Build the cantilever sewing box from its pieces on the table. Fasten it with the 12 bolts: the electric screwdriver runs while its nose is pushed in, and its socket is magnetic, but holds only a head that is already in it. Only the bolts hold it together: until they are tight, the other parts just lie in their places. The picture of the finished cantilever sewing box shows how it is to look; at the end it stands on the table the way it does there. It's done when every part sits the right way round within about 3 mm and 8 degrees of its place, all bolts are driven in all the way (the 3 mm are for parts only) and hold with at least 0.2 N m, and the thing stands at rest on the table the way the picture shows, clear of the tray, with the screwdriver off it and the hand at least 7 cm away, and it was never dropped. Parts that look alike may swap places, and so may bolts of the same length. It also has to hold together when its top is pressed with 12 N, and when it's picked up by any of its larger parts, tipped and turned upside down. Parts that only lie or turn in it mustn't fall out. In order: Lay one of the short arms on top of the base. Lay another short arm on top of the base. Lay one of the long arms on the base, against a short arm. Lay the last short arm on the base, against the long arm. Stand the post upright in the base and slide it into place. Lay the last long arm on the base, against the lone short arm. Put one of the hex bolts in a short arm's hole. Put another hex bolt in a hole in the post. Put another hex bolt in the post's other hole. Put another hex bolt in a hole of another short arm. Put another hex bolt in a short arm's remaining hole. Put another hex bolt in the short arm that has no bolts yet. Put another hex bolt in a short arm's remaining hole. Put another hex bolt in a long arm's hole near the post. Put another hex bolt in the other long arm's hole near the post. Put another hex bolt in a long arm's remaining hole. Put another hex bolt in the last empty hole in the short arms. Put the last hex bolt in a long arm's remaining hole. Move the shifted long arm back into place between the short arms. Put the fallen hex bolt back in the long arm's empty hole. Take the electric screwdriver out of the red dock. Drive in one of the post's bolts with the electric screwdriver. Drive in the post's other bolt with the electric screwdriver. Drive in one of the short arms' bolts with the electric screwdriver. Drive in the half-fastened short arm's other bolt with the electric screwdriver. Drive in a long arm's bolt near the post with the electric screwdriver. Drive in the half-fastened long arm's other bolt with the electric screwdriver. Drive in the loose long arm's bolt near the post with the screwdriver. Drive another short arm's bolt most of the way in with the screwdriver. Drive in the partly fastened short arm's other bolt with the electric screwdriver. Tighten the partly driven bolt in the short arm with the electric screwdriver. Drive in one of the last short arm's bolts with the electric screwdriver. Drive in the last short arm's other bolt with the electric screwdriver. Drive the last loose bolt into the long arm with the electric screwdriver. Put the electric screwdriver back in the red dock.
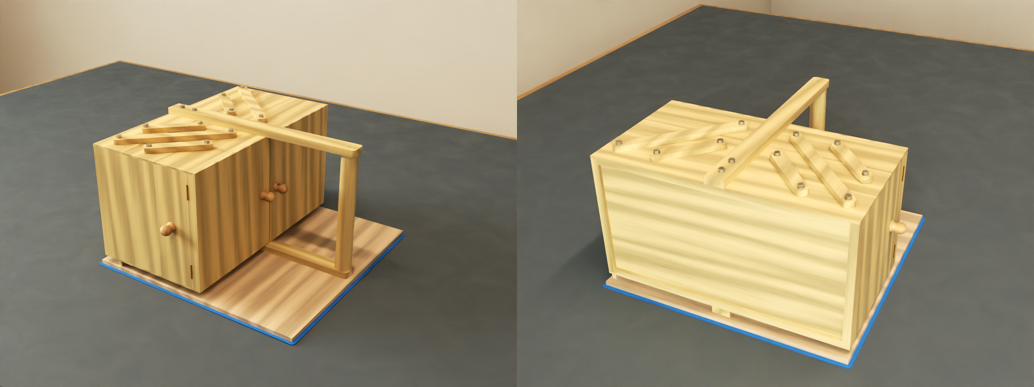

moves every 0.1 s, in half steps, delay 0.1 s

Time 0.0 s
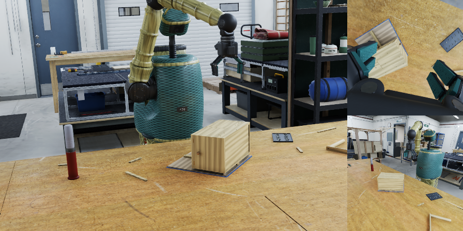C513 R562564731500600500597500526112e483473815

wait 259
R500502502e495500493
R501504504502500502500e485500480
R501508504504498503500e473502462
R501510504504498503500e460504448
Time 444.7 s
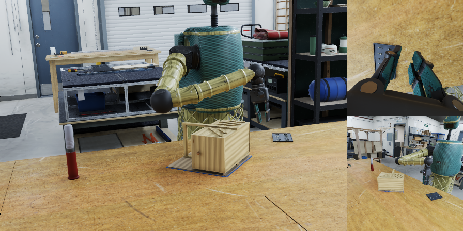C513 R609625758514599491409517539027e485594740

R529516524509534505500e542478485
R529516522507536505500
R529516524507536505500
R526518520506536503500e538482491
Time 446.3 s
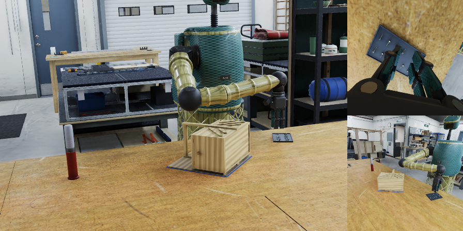C513 R631638776499600499492501600027e517592737

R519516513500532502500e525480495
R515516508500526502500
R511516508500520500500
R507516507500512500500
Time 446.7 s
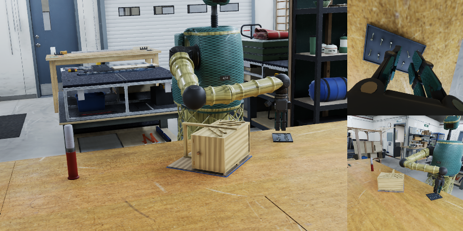C513 R635642778498600499514501599027e523590737

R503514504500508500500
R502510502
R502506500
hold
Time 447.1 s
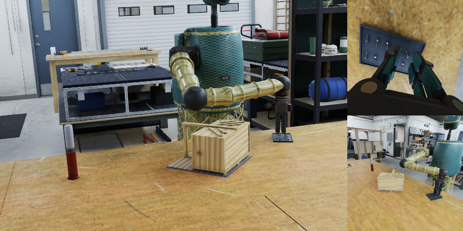C513 R635644779498600500520501598027e524592737

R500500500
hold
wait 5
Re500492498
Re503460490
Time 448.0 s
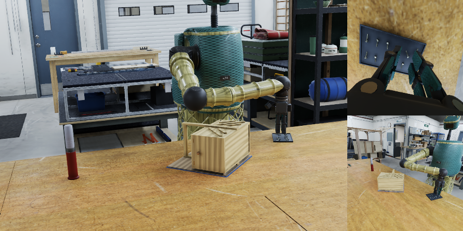C513 R635645779498600500519501598027e524592737

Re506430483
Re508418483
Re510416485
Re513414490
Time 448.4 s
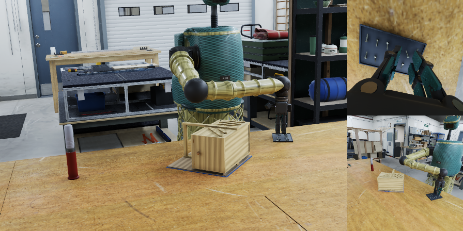C513 R635645779498600499519501598027e525580734

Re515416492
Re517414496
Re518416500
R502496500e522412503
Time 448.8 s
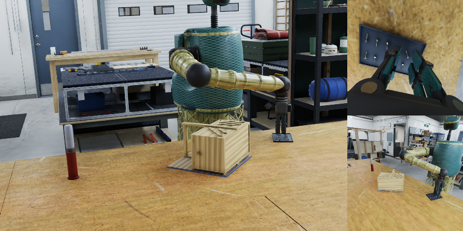C513 R635645779498600499519501598027e528562733

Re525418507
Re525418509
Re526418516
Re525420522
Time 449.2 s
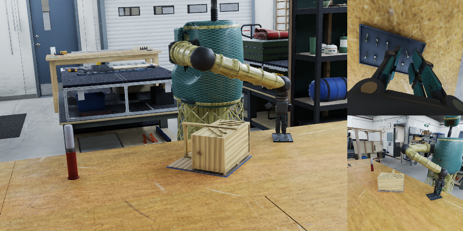C513 R636645779498600499519501598027e534543734

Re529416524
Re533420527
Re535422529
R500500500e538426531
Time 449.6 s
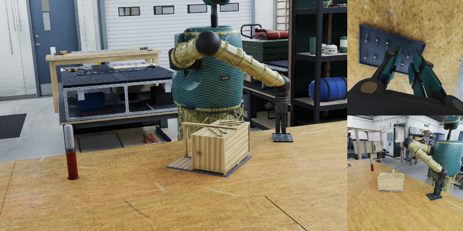C513 R635645779498600499519501598027e541526738

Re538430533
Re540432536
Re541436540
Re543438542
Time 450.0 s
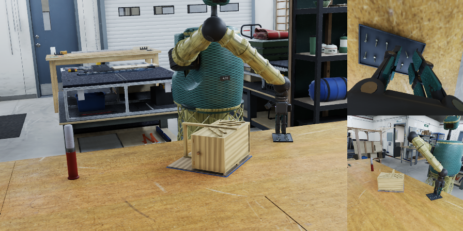C513 R635645779498600500519501598027e549511746

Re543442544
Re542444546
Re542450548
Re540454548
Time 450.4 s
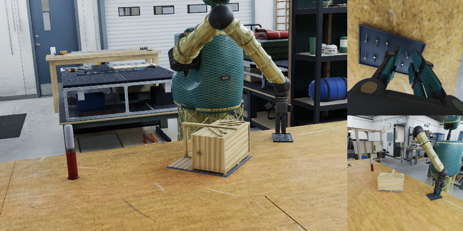C513 R635645779498600500519501598027e559499755

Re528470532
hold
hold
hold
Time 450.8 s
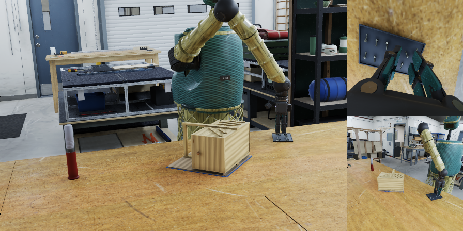C513 R635645779498600500519501598027e565492762

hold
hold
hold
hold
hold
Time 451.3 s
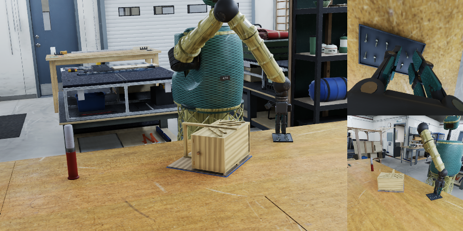C513 R635645779498600500519501598027e565492762

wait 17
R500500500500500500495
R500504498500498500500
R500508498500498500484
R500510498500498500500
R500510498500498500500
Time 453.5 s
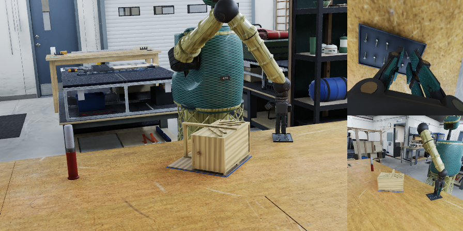C513 R635646779498600500518501598009e565493761

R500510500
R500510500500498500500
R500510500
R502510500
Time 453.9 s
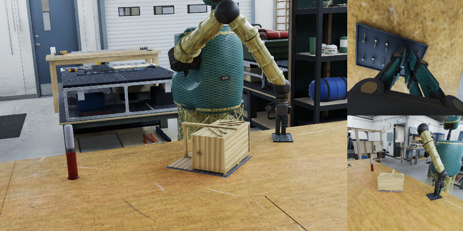C513 R635648779498600500517500599011e566494761

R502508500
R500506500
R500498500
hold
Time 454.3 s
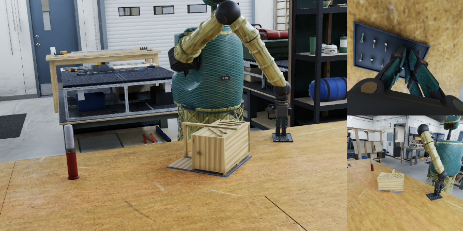C513 R635650779498600500516500599011e567496761

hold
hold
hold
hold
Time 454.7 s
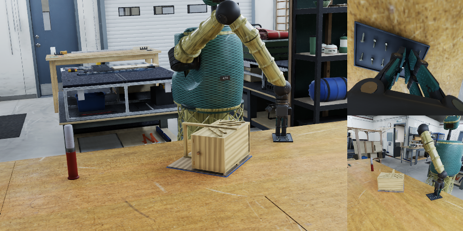C513 R635649779498600500516500599011e567495761

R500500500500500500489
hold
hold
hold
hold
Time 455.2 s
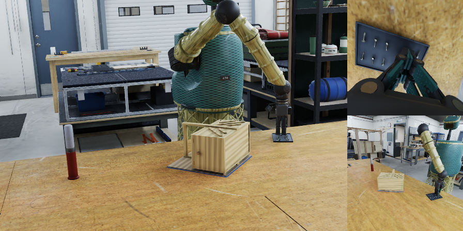C513 R635649779498600500516501599000e567495761

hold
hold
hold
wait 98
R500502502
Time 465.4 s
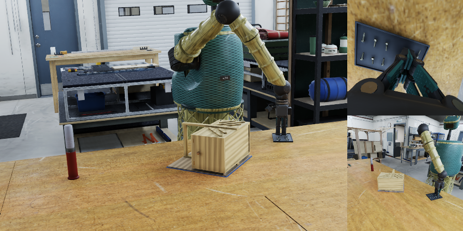C513 R636649779498600500516500599000e566495761

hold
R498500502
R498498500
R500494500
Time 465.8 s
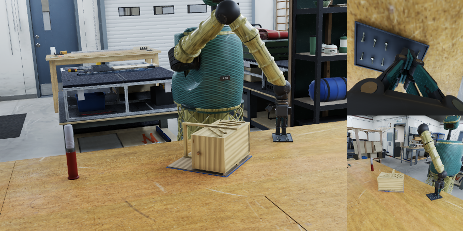C513 R635649779498600500516500599000e567495761

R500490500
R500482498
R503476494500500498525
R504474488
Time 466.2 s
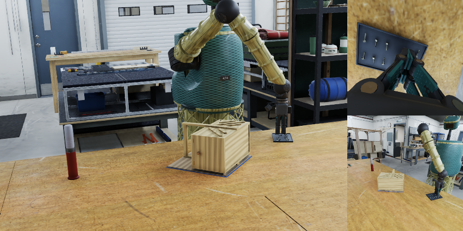C513 R635646779498600500517500599000e565493761

R502478482500502500540
R506478471500502500538
R509480465500502498540e472506482
R509482465500502498539
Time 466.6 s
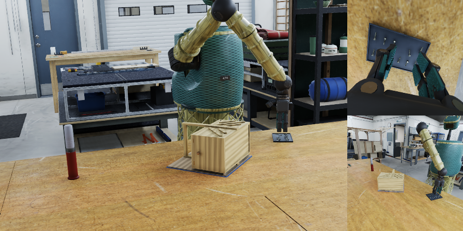C513 R636641775499600500517500598059e561491760

R508486469500502498527
R507488479
R504492488
hold
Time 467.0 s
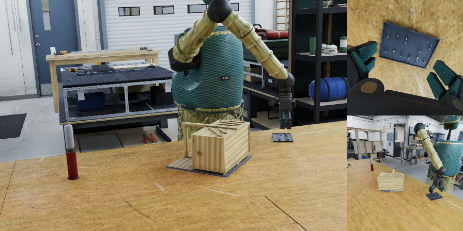C513 R638638768500600500519500598111e556492758

hold
hold
hold
hold
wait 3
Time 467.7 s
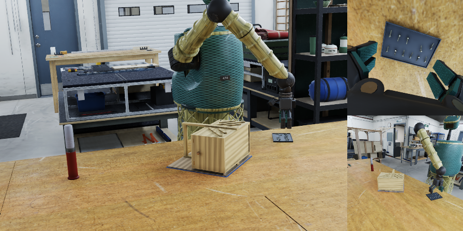C513 R638638767500600500519500598111e556492757

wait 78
R498498500
R496496501500500500473
R486498500
R476502501500498502460
R463508503500498502469
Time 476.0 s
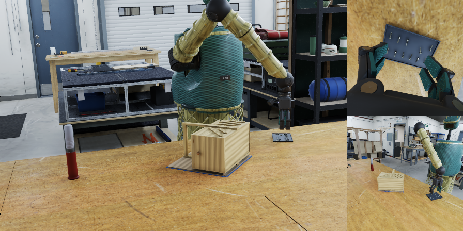C513 R636637767500600500518500598077e555491758

R457514506500498502460e480496495
R457518506500498502500
R459522505
R469520504500498502500
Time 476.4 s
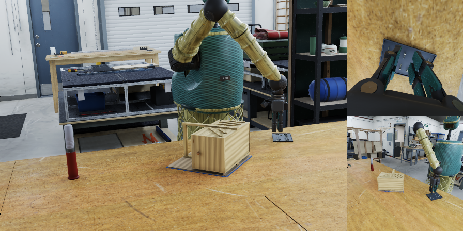C513 R627641768499600500517500599027e552490757

R481516506
R490514503
R496512499
hold
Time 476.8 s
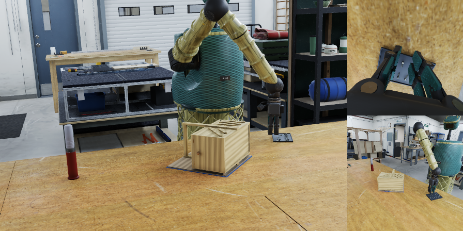C513 R623644769498600500516501599027e552490757

hold
hold
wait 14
R500500502500500500495
hold
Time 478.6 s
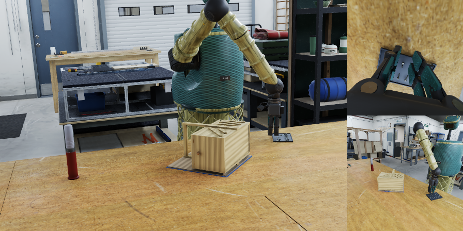C513 R623645769498600500516501599027e553491757

R500502500500498500485
R500506500
R498510500
R498512502
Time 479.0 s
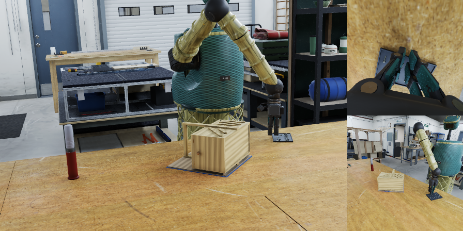C513 R623646769498600500515500599011e553491757

R500512502500498498500
R500512500
R498510500
R500510500
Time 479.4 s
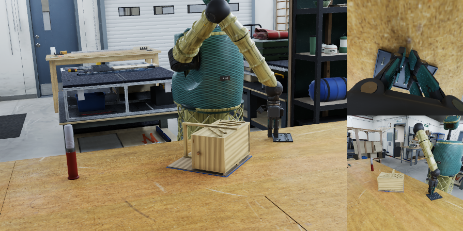C513 R623648769499600500514500599011e554493757

R500508500
R500506500
R500504500
hold
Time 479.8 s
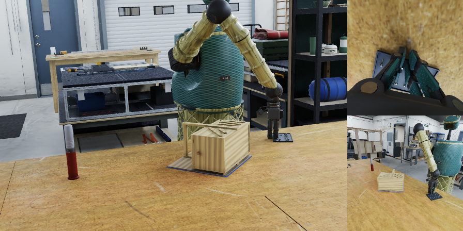C513 R623650769499600500514500599011e555494756

hold
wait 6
R500500500500500500495
R500500500500500502495
R500500500500500502493
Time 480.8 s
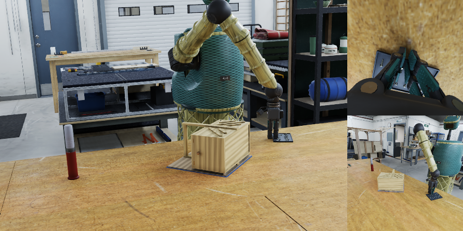C513 R623650769499600500514500599006e556494756

hold
hold
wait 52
R500498500
R500492502
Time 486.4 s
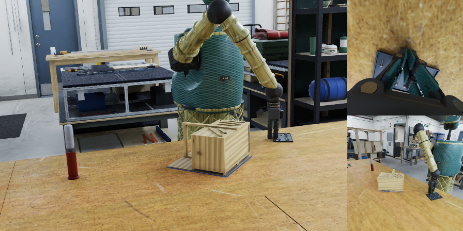C513 R623650769498600500514500599006e556494756

R498486500500502498500
R494480497503506496500
R489474490503510494500
R486466484503516492500
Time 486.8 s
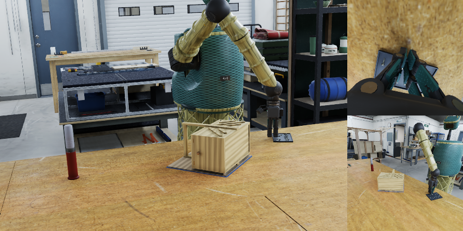C513 R622647769499600500516500599006e553492757

R485462476503522490500
R482462469506526489500
R478466465506530487500e425486488
R475468462506532485500
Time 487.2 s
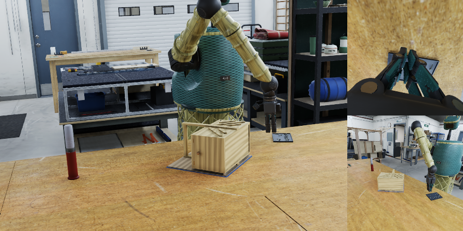C513 R619640764507600503531496595006e542487756

R474468464508532485500
R474470464510532485500
R475472462510532485500
R473472460510532485500
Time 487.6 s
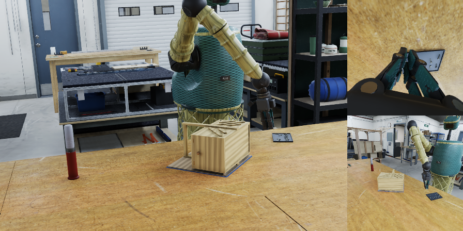C513 R614633756519598505551486585006e525485754

R473470460512532485500e409510488
R473468462514532486500
R473468462514532486500
R472470464514532486500
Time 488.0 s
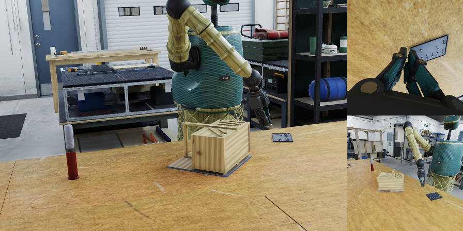C513 R608626748531595508568472568006e506486752

R472470466516530488500e407526498
R472470466518530488500
R473472462518530486500
R475472462518528486500
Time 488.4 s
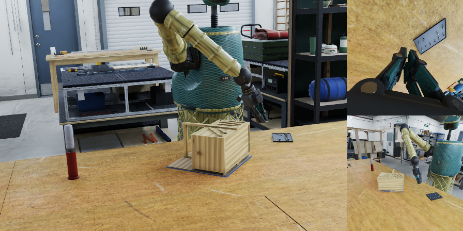C513 R602620740542590510578459547006e487491752

R475472462520528486500
R477472463520528486500
R475470462520528488500e425542506
R474468464522528489500
